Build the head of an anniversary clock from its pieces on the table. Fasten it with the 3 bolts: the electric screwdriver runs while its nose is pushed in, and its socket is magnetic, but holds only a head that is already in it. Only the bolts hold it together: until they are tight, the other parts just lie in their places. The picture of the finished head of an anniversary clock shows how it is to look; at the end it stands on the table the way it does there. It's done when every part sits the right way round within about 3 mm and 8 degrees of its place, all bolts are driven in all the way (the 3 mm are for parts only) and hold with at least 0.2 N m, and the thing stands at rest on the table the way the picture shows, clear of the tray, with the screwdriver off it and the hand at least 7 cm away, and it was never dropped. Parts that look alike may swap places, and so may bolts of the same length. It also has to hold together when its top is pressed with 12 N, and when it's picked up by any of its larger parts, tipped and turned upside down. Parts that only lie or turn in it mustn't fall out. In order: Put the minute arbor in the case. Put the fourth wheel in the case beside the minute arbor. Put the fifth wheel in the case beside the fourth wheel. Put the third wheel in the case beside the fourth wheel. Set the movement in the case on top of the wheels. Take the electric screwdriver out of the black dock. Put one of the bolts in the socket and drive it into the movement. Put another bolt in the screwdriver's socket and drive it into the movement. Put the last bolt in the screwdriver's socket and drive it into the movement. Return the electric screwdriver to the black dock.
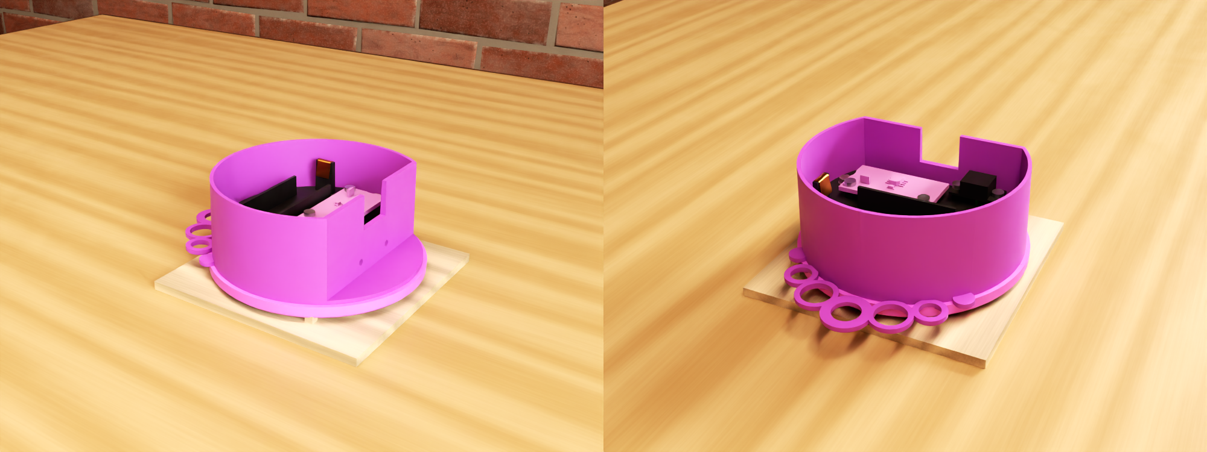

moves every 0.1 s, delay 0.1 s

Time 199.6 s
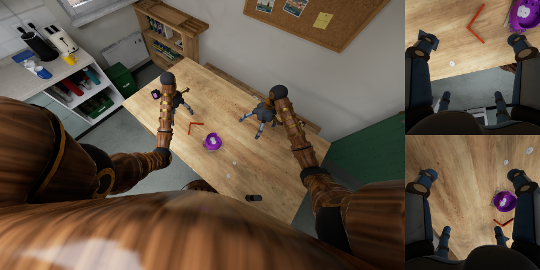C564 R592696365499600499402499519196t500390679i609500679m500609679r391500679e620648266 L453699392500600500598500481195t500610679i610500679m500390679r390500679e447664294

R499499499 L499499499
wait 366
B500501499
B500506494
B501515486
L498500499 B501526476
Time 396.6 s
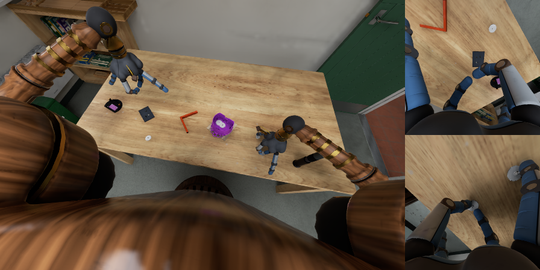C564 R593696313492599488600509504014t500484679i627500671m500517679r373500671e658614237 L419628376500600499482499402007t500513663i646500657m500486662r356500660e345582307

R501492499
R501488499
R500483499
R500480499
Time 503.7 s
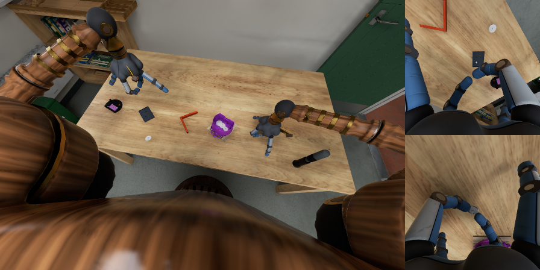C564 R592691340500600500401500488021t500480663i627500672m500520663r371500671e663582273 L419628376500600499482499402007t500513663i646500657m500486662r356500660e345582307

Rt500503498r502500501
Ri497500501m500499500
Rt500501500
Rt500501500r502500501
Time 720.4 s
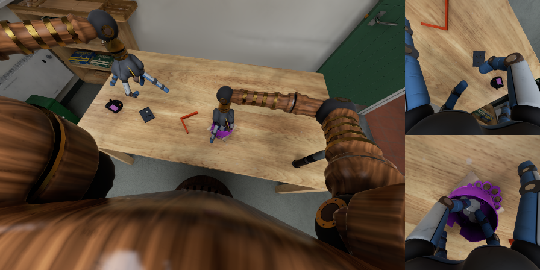C565 R533691354508599494420510559021t500480679i627500671m500521679r374500671e621600318 L419630376501600500484500401044t500532663i646500657m500468663r355500659e344544306

hold
hold
hold
R500499499
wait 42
R501500500501500499500
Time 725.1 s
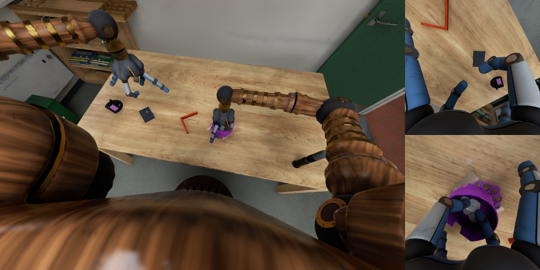C565 R532691354508599494420510559021t500480679i627500671m500521679r374500671e621600318 L419630376501600500484500401044t500532663i646500657m500468663r355500659e344544306

hold
R501500500501500499500
R501501500
R501501500
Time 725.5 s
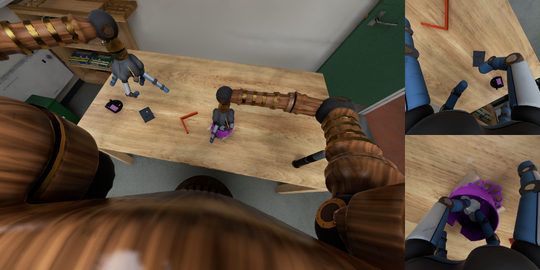C565 R533691355510599495420511559021t500480679i627500671m500521679r374500671e620600319 L419630376501600500484500401044t500532663i646500657m500468663r355500659e344544306

R501501499
R501501499
R501501499
hold
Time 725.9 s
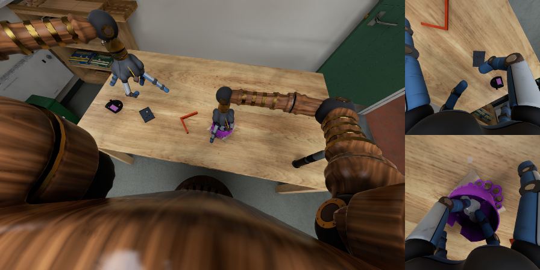C564 R533691355510599495420511559021t500480679i627500671m500521679r374500671e620600319 L419630376501600500484500401044t500532663i646500657m500468663r355500659e344544306

R500502499
hold
hold
R501502499
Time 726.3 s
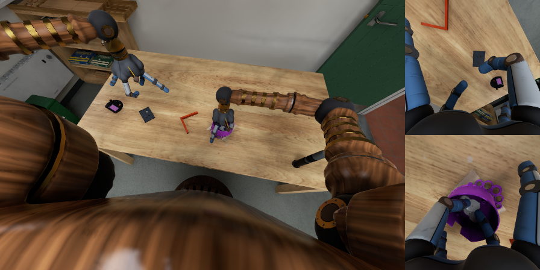C564 R533692355510599495420511559021t500480679i627500671m500521679r374500671e620600319 L419630376501600500484500401044t500532663i646500657m500468663r355500659e344544306

hold
hold
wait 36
R500500498
R500499498e499497503
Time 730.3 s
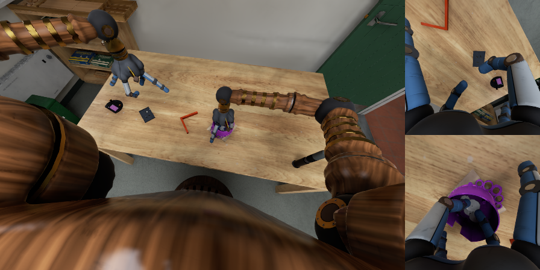C564 R533691355510599495420511559021t500480679i627500671m500521679r374500671e620600319 L419630376501600500484500401044t500532663i646500657m500468663r355500659e344544306

R500499499
R500498499
R501497499
hold
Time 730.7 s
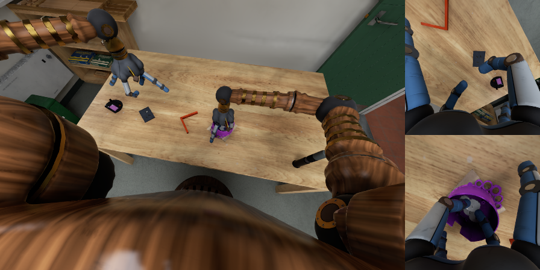C565 R532691355510599495420511559021t500480679i627500671m500521679r374500671e620598319 L419629376501600500484500401044t500532663i646500657m500468663r355500659e344543305

hold
hold
hold
R500499499
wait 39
R501500499501500499500
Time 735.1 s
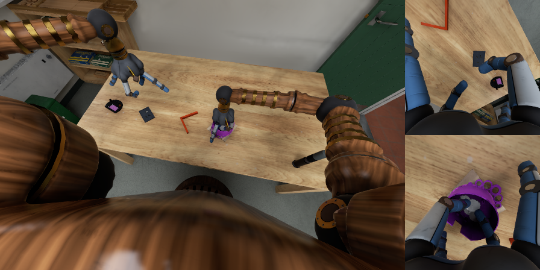C565 R533690355510599495420511559021t500480679i627500671m500521679r374500671e620598320 L419629376501600500484500401044t500532663i646500657m500468663r355500659e344543306

R501500499502500499500
R501500499
R501501499501500499500
hold
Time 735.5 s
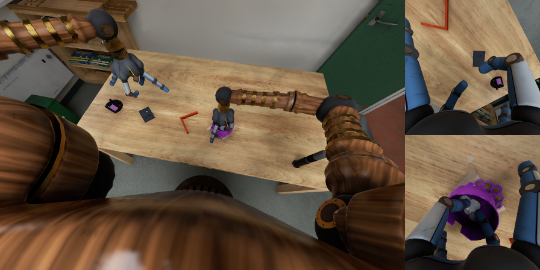C565 R533691355511599497420511559021t500480679i627500671m500521679r374500671e619598320 L419629376501600500484500401044t500532663i646500657m500468663r355500659e344543306

R500501499
R501501499
R501501499
hold
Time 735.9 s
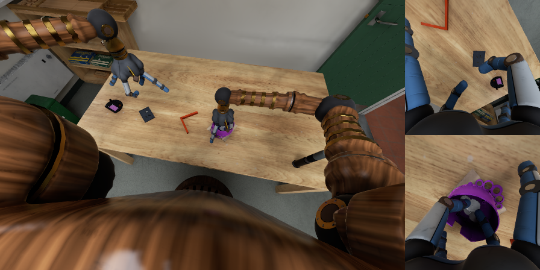C565 R533691355512599497420511559021t500480679i627500671m501521679r374500671e619599320 L419629376501600500484500401044t500532663i646500657m500468663r355500659e344543306

hold
R501500499
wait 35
Rm499494497r499500500
Rt500502498i506500496m499496498r493500496
Rt500500499i514500490m499499499r485500490
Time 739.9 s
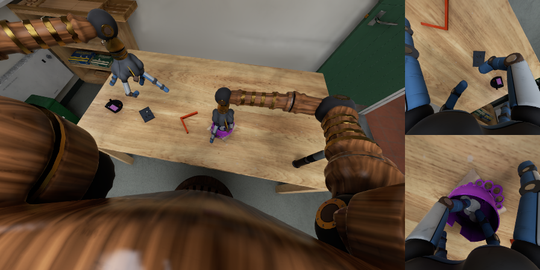C565 R533691355511599497420511559021t500480679i628500671m500521679r372500670e619599320 L419629376501600500484500401044t500532663i646500657m500468663r355500659e344543306

Rt500498500i516500489m500501500r483500487
Ri512500491
Ri507500494
Rt500499500m499500500r497500498
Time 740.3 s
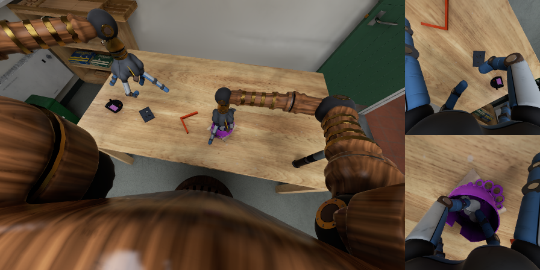C565 R533692355511599497420511559023t500479679i644500660m500521679r356500659e619599320 L419629376501600500484500401044t500532663i646500657m500468663r355500659e344543306

Ri505500496
hold
Ri503500497
hold
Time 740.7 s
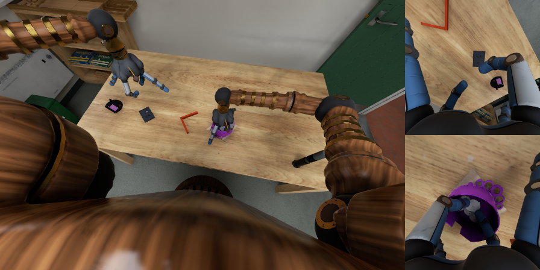C565 R533692355512599497420511559024t500478679i646500657m500522679r354500657e619599320 L419629376501600500484500401044t500532663i646500657m500468663r355500659e344543306

hold
hold
Rm500501499
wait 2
Rm500500501
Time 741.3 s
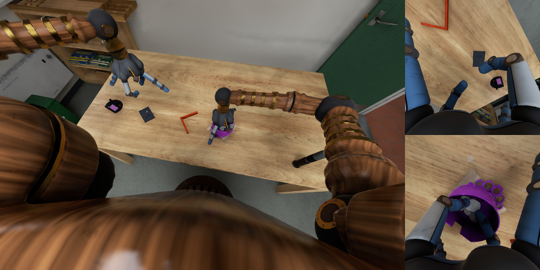C565 R533692355512599497420511559024t500478679i646500657m500522678r354500657e619599320 L419629376501600500484500401044t500532663i646500657m500468663r355500659e344543306

hold
hold
R500499499
R500498499
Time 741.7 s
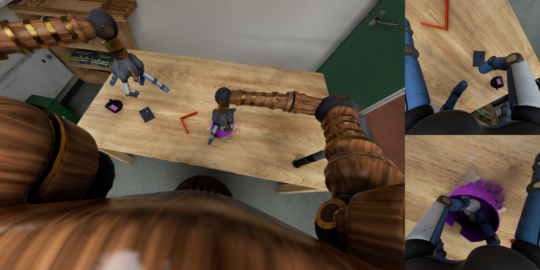C565 R533692355512599497420511559025t500478679i646500657m500522679r354500657e619599320 L419629376501600500484500401044t500532663i646500657m500468663r355500659e344543306

R500496499
R500493499
R500490499
R500486499
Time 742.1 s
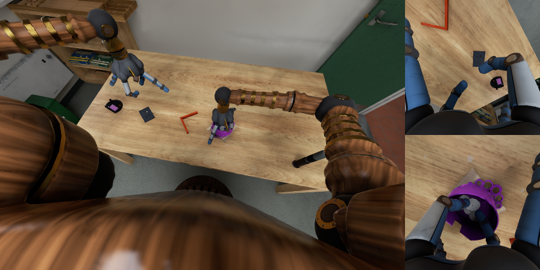C565 R532690355511599497420511559024t500478679i646500657m500522679r354500657e619598320 L419629376501600500484500401044t500532663i646500657m500468663r355500659e344543305

R500482499500500501500
R499479499501500503500
R498476499501500504500
R498476500501500505500e509491497
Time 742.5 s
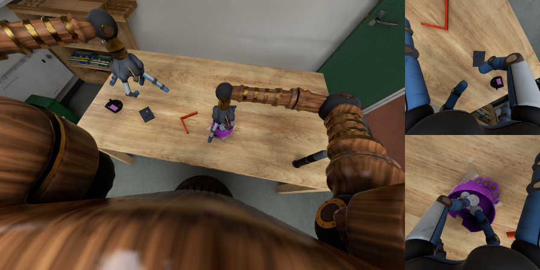C565 R532683355510600498420509559024t500478679i646500657m500522679r354500657e621596320 L419629376501600500484500401044t500532663i646500657m500468663r355500659e344543305

R498478500501500506500
R499482500501500506500
R499488499501500504500
R500493499500500502500
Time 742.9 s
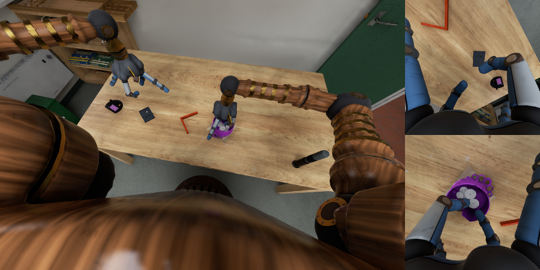C565 R530674355501600499419502559024t500478679i646500657m500522679r354500657e626593318 L419630376501600500484500401044t500532663i646500657m500468663r355500659e344544306

R500497499500500501500
R501499499
hold
hold
hold
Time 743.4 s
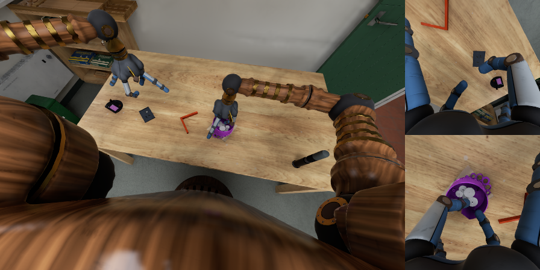C565 R530672355500600500420500559024t500478679i646500657m500522679r354500657e627593317 L419630376501600500484500401044t500532663i646500657m500468663r355500659e344544306

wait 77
Lt500506505m500493505
Lt500526515m500472515
Lt500552518m500449518
Lt500563510m500436510
Lt500547500m500455501
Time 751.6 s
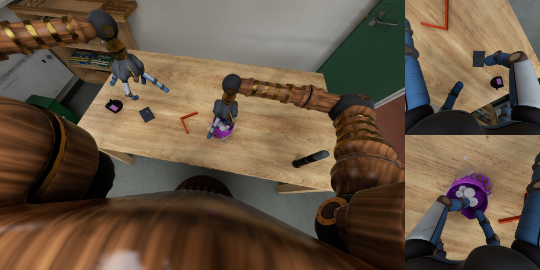C565 R530672355500600500420500559024t500478679i646500657m500522679r354500657e627593317 L419630376501600500484500401123t500573681i646500657m500430681r355500659e344544306

Lt500526496m500472496
hold
hold
hold
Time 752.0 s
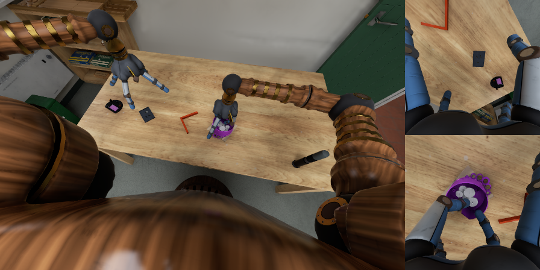C565 R530672355500600500420500559024t500478679i646500657m500522679r354500657e627593317 L419630376501600500484500401195t500610679i646500657m500391679r355500659e344544306

hold
hold
hold
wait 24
L499500499t500493501m500505500r499500499
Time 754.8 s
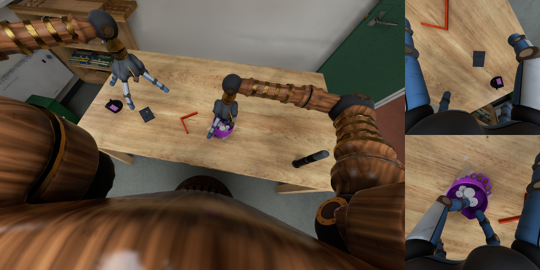C565 R530672355500600500420500559024t500478679i646500657m500522679r354500657e627593317 L419630376501600500484500401195t500610678i646500657m500391679r355500659e344544306

L494502501500501500500t500488501m500511500
L488504503500502500500t500488500m500512500
L481507505500502500500t500491500m500511500r498500498e496505494
L473511508501503500500t500494500m500511500
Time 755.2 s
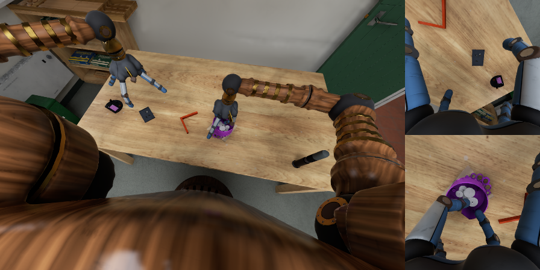C565 R530672355499600500420500559024t500478679i646500657m500522679r354500657e627593317 L414632378501600500482500402172t500596679i646500657m500404679r357500660e342545303

L465513512501505500500t500495500m500511500
L459515514501506500500t500495500m500511500e494512489
L456516515501506500500t500493500m500511500
L455516515502505500500t500492500m500511500e495512491
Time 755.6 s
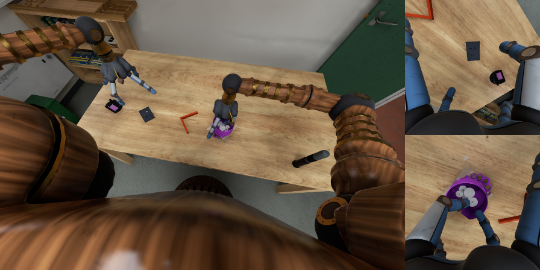C565 R530671355500600500420500559024t500478679i646500657m500522679r354500657e627593317 L396638385502600500473501404151t500589679i646500657m500418679r357500660e339549298

L455516514502505500500t500492500m500511500
L455517513502506501500t500492500m500512500
L456518514502506501500t500492500m500512500e499514498
L456516515502506501500t500492500m500512500
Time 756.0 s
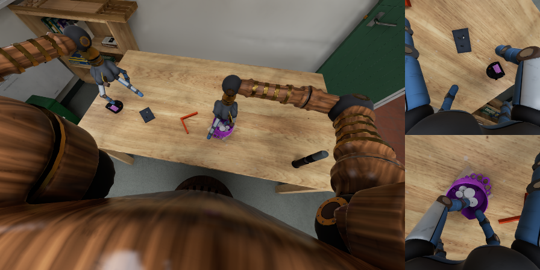C564 R530673355499600500420500559024t500478679i646500657m500522679r354500657e627593317 L377647391503600502465503406126t500578679i646500657m500432679r357500660e338556294

L456515515501506501500t500492500m500512500
L455515515501505501500t500492500m500512500e502512505
Re498498502 L455516515502505501500t500489500m500512500
L457516515502506501500t500488500m500513500
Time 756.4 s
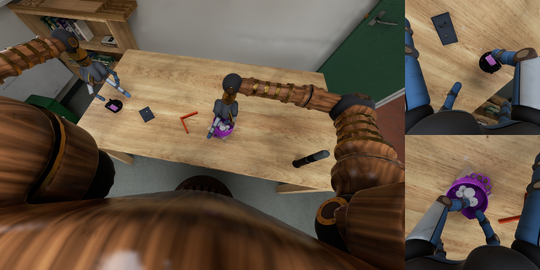C565 R530671355499600500420500559024t500478679i646500657m500522679r354500657e627592317 L359652398503600502458503409104t500569679i646500657m500445679r357500660e338559295

L459515515502506501500t500488500m500513500
L462515513502505501500t500487500m500507500
L468511511502504501500t500487500m500506500e506510512
L476508508502503501500t500487500
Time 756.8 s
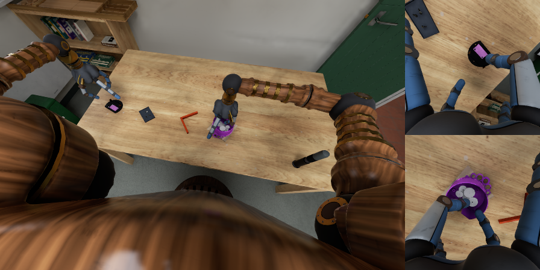C565 R530672355500600500420500559024t500478679i646500657m500522679r354500657e627592317 L341660404504600504450505414075t500552679i646500657m500458679r357500660e340567298

L485504505t500497499m500504499
L492502502501501502500t500492497i496500503m500514495r499500499
Lt500486494i493500506m500523490r503500502
Lt500482493i492500506m500524488r507500505
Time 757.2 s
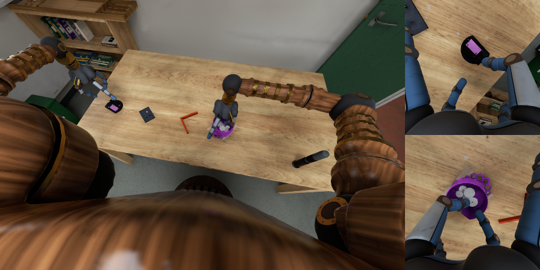C565 R530672355500600500420500559024t500478679i646500657m500522679r354500657e627593317 L335663406503600505447506415045t500537676i642500660m500472675r359500662e341569300

Lt500490496i492500506m500513494r508500506
Lt500508505i506500495m500480508r494500495
Lm500476511
hold
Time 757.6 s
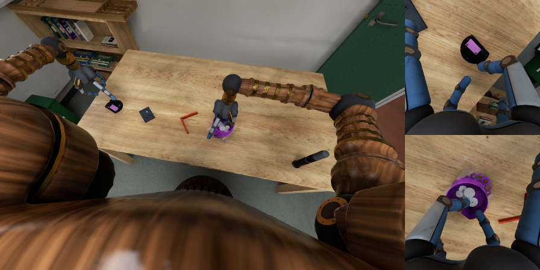C565 R530672355500600500420500559024t500478679i646500657m500522679r354500657e627593317 L335663406503600505447506415048t500536678i643500660m500468676r364500666e341569300

Lt500502501
Lr495500496
Lr495500496
Lr495500496
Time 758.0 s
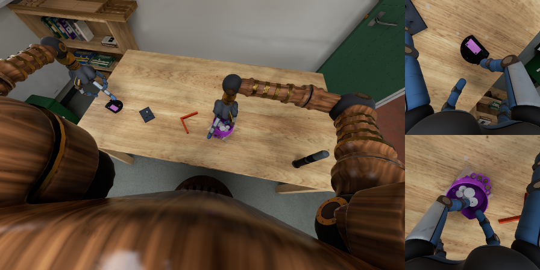C565 R530672355500600500420500559024t500478679i646500657m500522679r354500657e627593317 L335663406503600505447506415057t500538679i645500658m500461679r359500662e341569300

Lr495500495
hold
Lr496500496
Lr497500497
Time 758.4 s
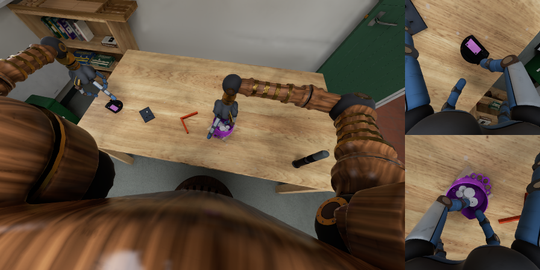C565 R530672355500600500420500559024t500478679i646500657m500522679r354500657e627593317 L335663406503600505447506415057t500538679i646500658m500461679r360500663e341569300

Lr497500497
hold
Lr497500497
Lr497500497
Lr497500497
Lr497500497
Lr496500496
hold
Lr494500495
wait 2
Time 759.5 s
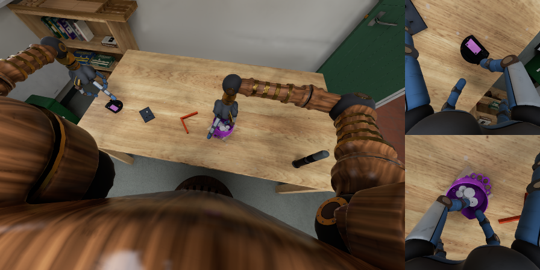C565 R530672355500600500420500559024t500478679i646500657m500522679r354500657e627593317 L335663406503600505447506415057t500538679i646500658m500461679r363500665e341569300

Lr495500496
Lr495500496
Lr495500496
Lr496500496
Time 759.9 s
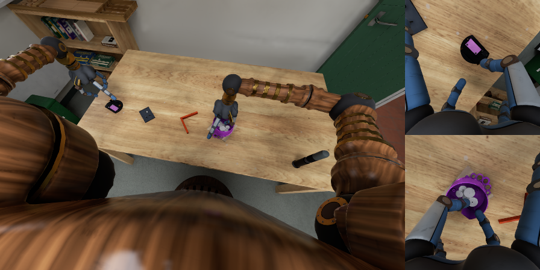C565 R530672355500600500420500559024t500478679i646500657m500522679r354500657e627593317 L335663406503600505447506415057t500538679i646500658m500461679r358500661e341569300

hold
hold
hold
hold
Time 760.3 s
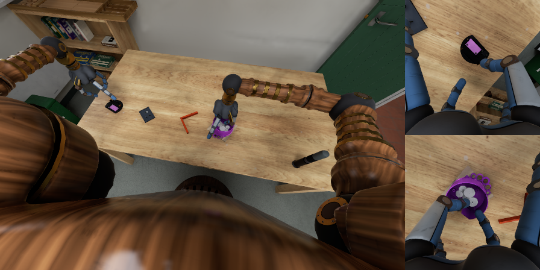C565 R530672355500600500420500559024t500478679i646500657m500522679r354500657e627593317 L335663406503600505447506415057t500538679i646500658m500461679r354500658e341569300

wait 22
L501500499
L501510499
L500523498
L501534498e507520509
L501538499500499500500
